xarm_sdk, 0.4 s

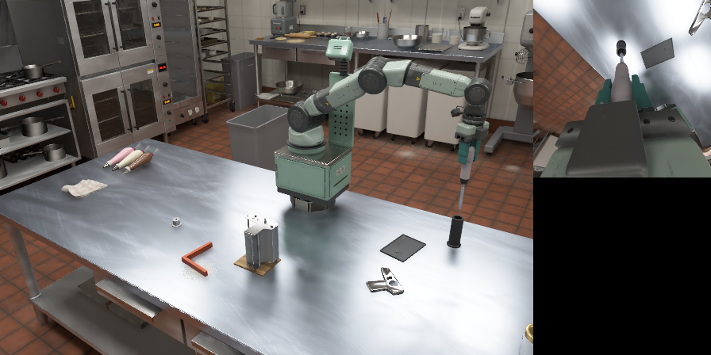R 20 599 337, 0 0 -100, 89 -45 0, 34. Camera 1507 891 947, -72 -54 -43, -59 81 -4
arm.set_servo_cartesian([19.8, 598.8, 337.4, 179.8, -0.1, 63.3])
arm.set_gripper_position(310)

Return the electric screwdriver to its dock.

arm.set_servo_cartesian([19.8, 598.9, 328.4, 179.9, 0.0, 63.2])
arm.set_gripper_position(2)
